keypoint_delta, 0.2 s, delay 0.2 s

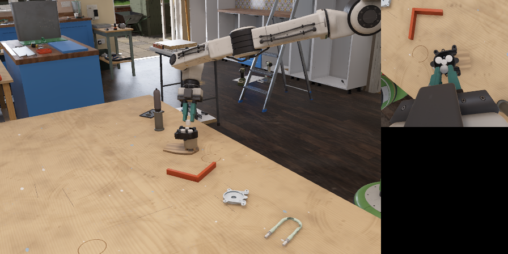R -28 519 1450, -11 88 -46, -97 1 24, 19. Base. Camera 645, -1 36 93, 100 4 0

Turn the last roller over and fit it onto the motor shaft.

R500503500480500505516500496 B500500500
